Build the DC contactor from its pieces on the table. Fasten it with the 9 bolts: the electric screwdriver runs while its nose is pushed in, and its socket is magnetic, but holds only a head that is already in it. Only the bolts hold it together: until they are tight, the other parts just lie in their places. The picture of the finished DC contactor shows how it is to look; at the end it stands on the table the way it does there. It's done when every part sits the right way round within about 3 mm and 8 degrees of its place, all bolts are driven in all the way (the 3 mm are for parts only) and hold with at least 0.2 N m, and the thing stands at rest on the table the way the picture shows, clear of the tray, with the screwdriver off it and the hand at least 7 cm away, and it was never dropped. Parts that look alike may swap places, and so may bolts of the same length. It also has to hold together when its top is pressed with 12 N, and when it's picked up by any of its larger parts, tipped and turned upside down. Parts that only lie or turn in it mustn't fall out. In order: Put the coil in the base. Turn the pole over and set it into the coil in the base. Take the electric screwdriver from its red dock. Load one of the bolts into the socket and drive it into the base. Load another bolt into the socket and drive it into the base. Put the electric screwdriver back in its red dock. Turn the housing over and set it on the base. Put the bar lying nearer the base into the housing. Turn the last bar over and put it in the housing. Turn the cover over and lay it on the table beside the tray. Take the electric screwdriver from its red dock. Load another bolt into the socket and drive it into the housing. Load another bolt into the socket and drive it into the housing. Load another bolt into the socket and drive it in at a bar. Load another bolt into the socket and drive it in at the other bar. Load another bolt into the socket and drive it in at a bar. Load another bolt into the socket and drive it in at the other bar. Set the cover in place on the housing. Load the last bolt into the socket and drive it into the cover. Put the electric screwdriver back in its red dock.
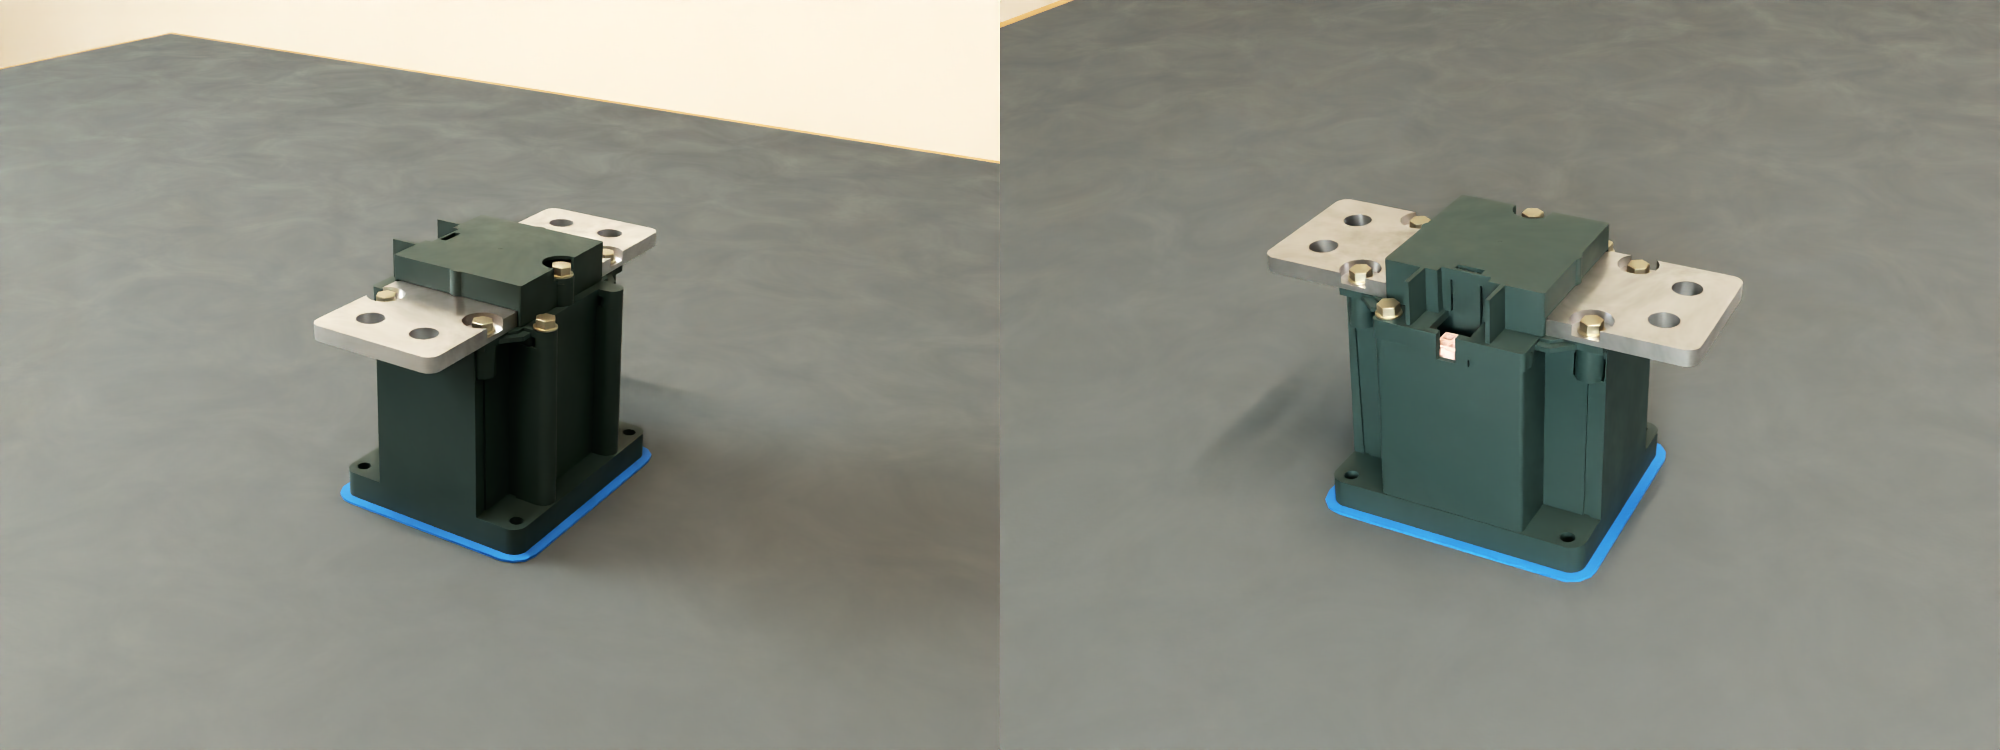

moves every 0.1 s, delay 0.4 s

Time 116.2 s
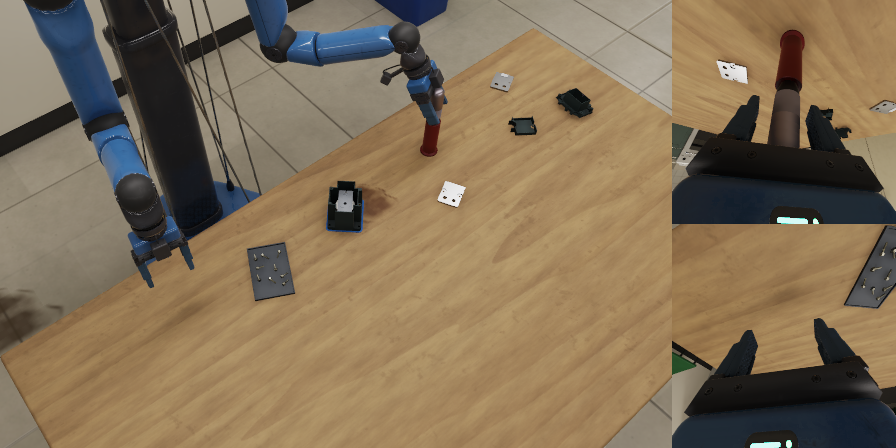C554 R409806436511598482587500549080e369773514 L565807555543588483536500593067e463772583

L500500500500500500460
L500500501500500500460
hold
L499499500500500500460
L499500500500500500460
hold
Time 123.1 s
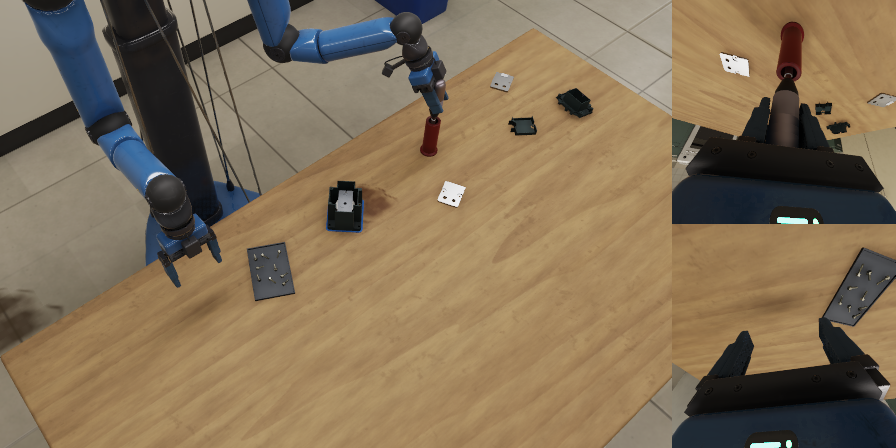C554 R424813442511598486578500563092e371773513 L565798556543588483536500593039e466772583

R536515518503490502500 L483466484499503495500
R531513515502492502500 L475473476498505494500
R521509510501495501500 L469480471498507494500
R511504506501497500500 L465485469498509496500
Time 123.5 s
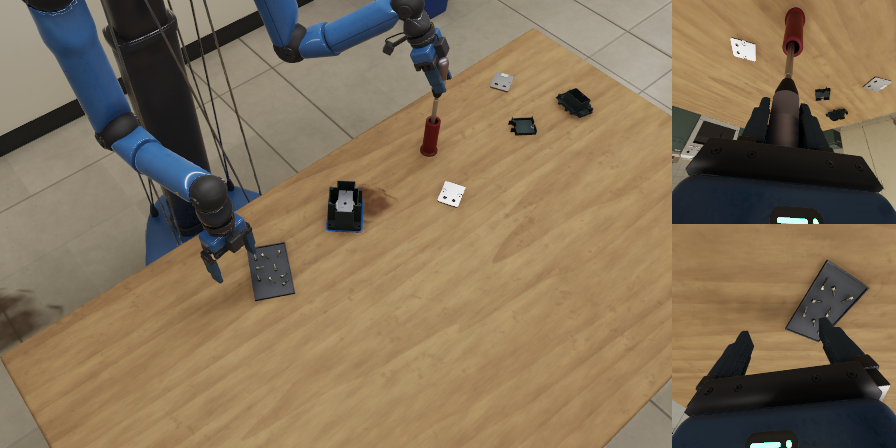C554 R443821451510599491564500577092e377772509 L565780555544588482537500593039e472770581

R504501502 L462488467498510497500
R501500500 L462490466498510498500
R500500500 L463492466498510499500
L463494466498511499500
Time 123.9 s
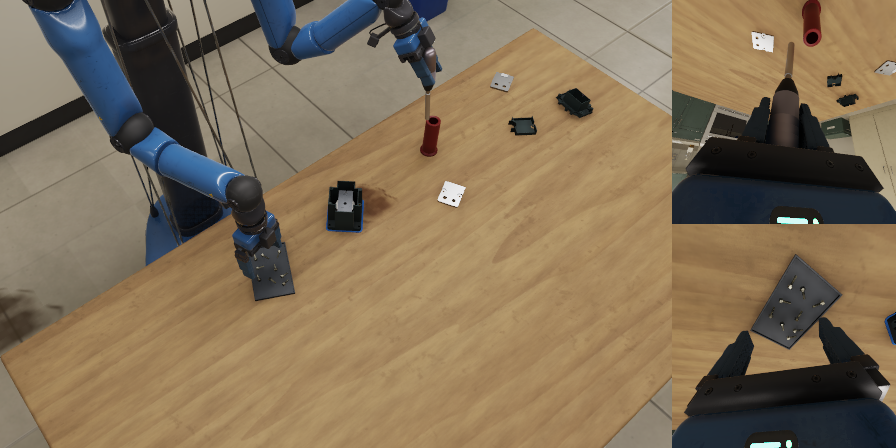C554 R457827458508600495555500584092e386770505 L554768545550583477543499590039e468771580

L461496465499512500500
L460496465499512500500
L461497467499512501500
L461499468500512501500
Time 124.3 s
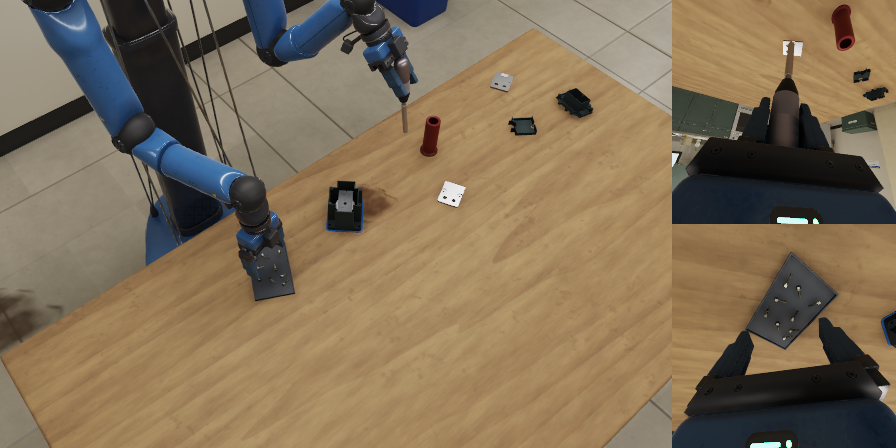C554 R458827458508600495554500584092e387770505 L538764530549581467556499583039e461772580

L461501467500512501500
L461503466500512502500
L461505465501513502500
L461506465502512502500
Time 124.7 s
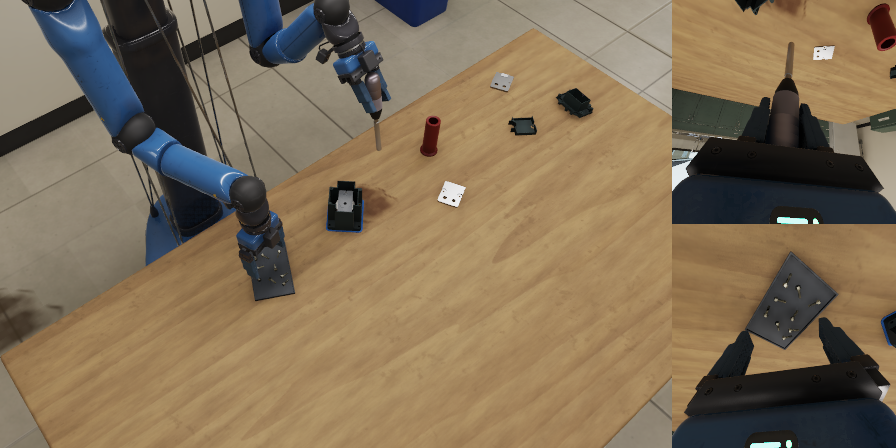C554 R458827458508600495554500584092e387770505 L520763515542581458570500571039e457773580

L460507467503511502500
L461510470504511503500
L466515474505509503500
L474516480505507503500
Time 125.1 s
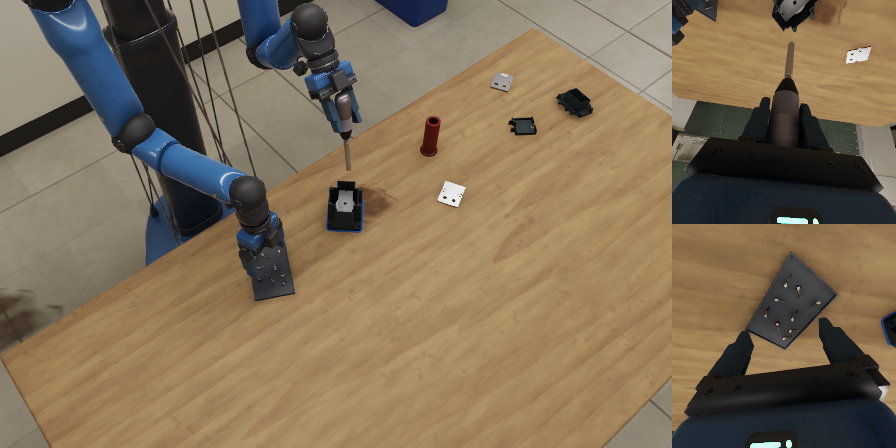C554 R458827458508600495554500584092e387770505 L503764500533582453582501557039e456772577

L484513487504505502500
L492508494503503501500
L497503498
hold
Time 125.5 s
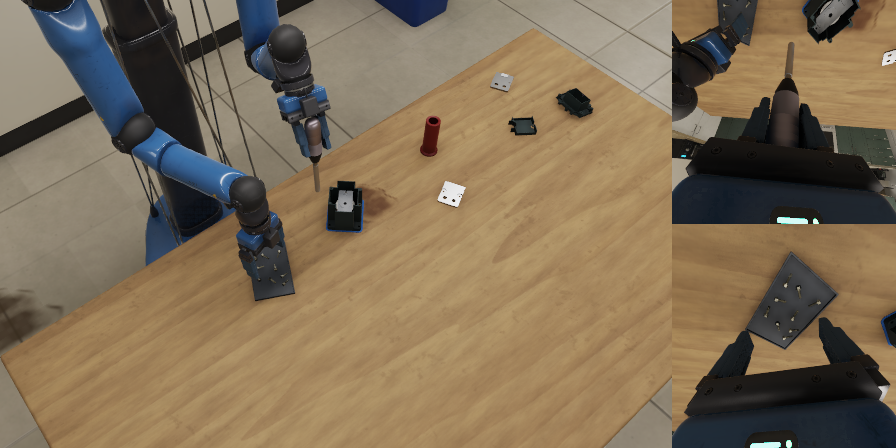C554 R458827458508600495554500584092e387770505 L487769487523586454590500545039e455772571

hold
hold
hold
hold
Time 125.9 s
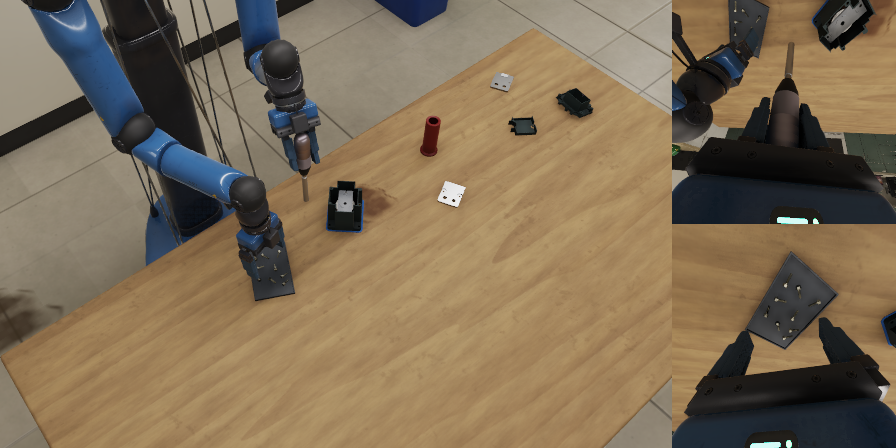C554 R458827458508600495554500584092e387770505 L482774483519588457592500540039e455771569

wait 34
R500499501500501500475 L501499502
R500500501500504500500 L504499504500499500500
R501501502501509500460 L509500508
R502501505502517500460 L518500516500498500500
R503501507502524501460 L527501523500496500500
R504502507502529501460 L533502528500495500500
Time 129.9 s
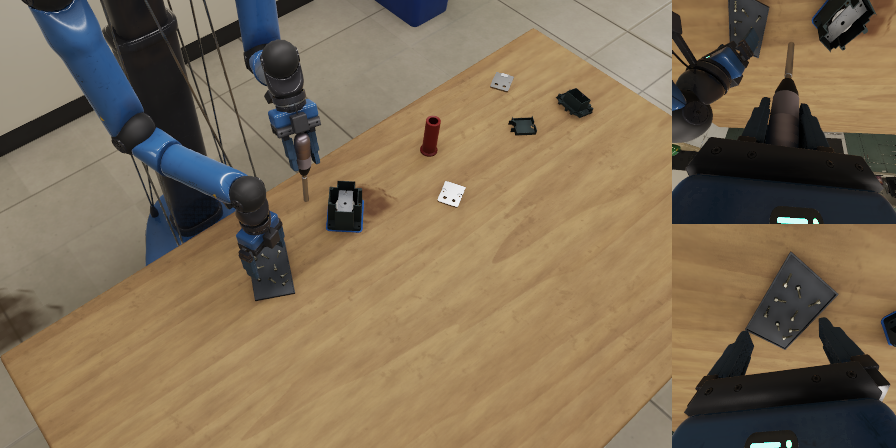C554 R458827458508600495554500584092e387770505 L482774484519588457592500540039e455771569

R504502507502531501460 L536503530500494499500
R504503508502532501460 L537502530500494499500
R504503508502533501463 L537502530500494499500
R503503507502533501500 L536502529500493499500
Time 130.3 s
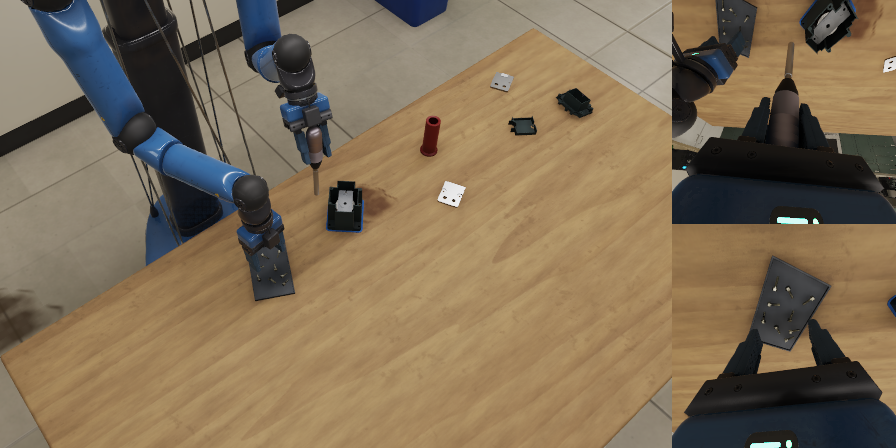C554 R459828460506600496573498568058e388769505 L490774490520588458590501543039e455772573

R502504507501532501500 L535502529501493499500
R502507506501527501500 L535501530501494500500
R502510505501521501500 L536500530500494500500
R501514503500514500500 L537501530500493500500
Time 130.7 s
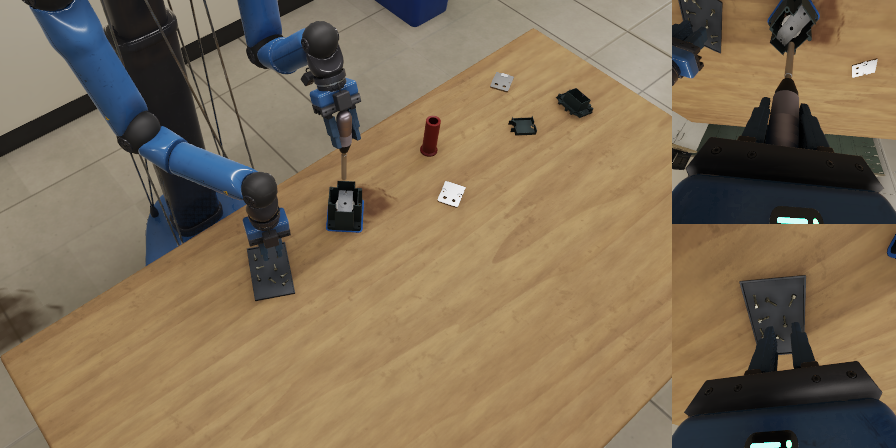C554 R461829463503600497597498525016e390769505 L507776503524588459586500551039e456773579

R500517502500507500500 L537502529500494500500
R500514501500503500500 L536503529500494499500
R500508500 L535502529501494499500
R500503500 L532501527501495500500
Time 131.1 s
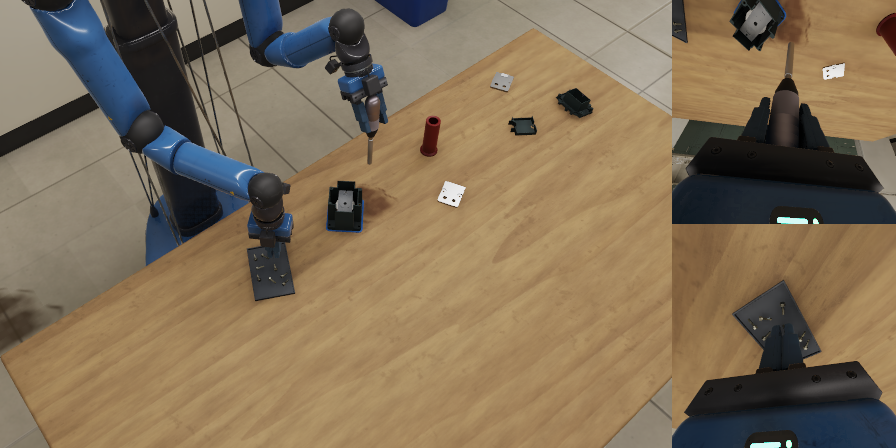C554 R462833466500600498599500483005e392768505 L523777516528588462581500559039e457772580

L528500523500497500500
L520500516500498500500
L512499510
hold
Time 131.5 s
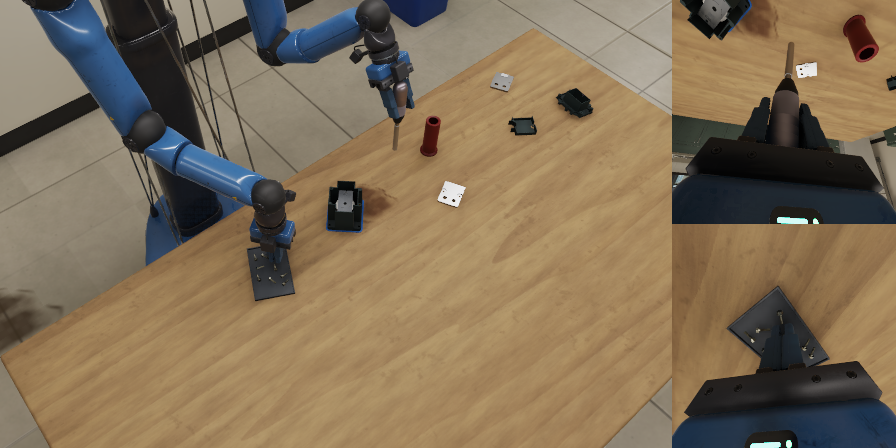C554 R462839466500600498597500476005e393768505 L539778529531588465575500566039e462772580

L500499501
hold
hold
hold
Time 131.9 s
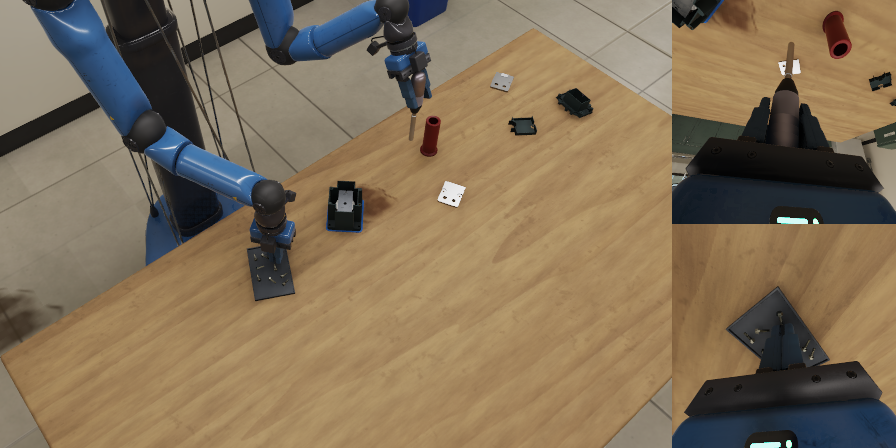C554 R462839466500600498597500476005e393768505 L549779537532588466573500569039e467771580

hold
hold
hold
hold
hold
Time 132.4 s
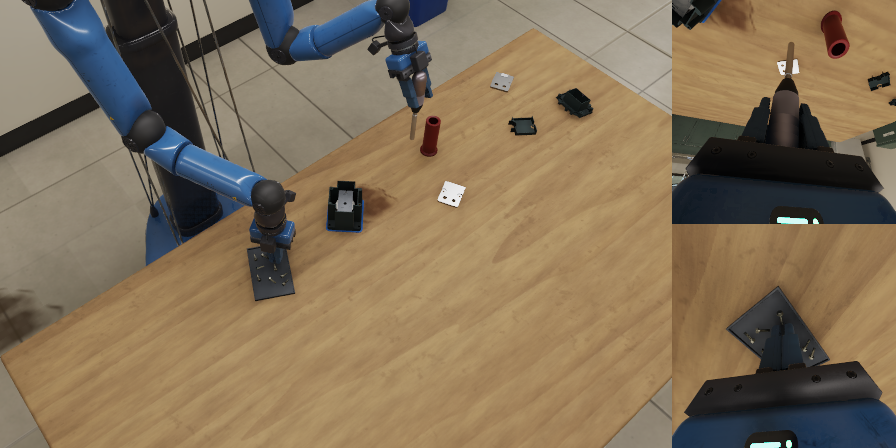C554 R462839466500600498597500476005e393768505 L549779537532588466573500569039e467771580

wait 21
R500501502
R500503503500501500500
R500503504
R500503503500501500500
R500504502
R500504501
R500503501
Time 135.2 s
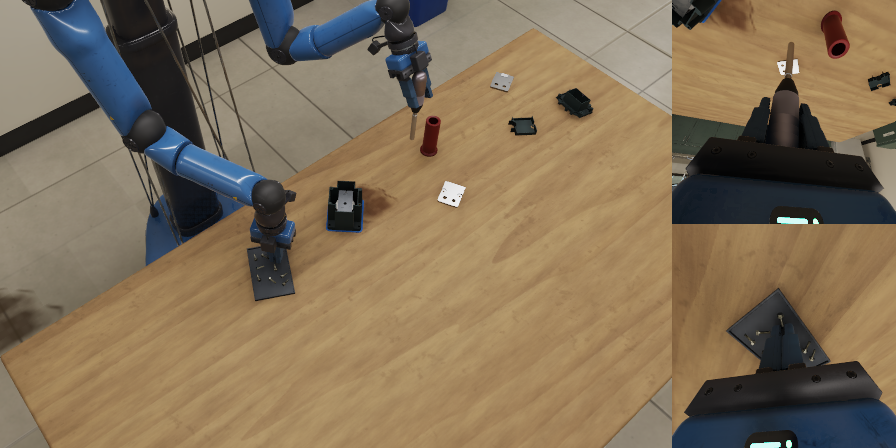C554 R462840467500600498597500476005e393768505 L549779537532588466573500569039e467771580

R500502501
R500501501
R500500502
R500499502
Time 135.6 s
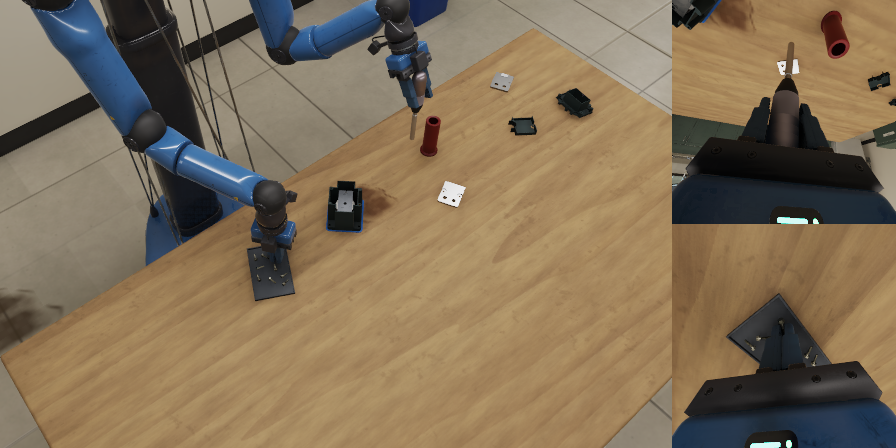C554 R462841468500600498597500475005e393768505 L549779537532588466573500569039e467771580

R500499502
hold
hold
R500500500500501500495
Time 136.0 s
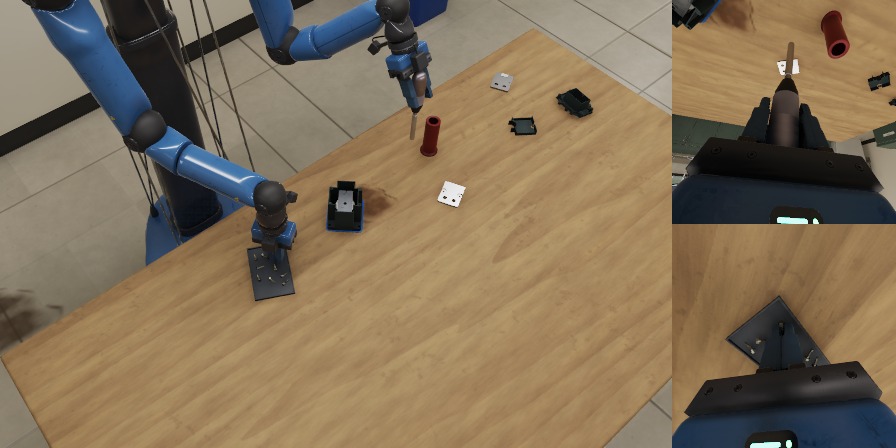C554 R462842469500600498597500475005e393768505 L549779537532588466573500569039e467771580

hold
R500499500500500500500
hold
hold
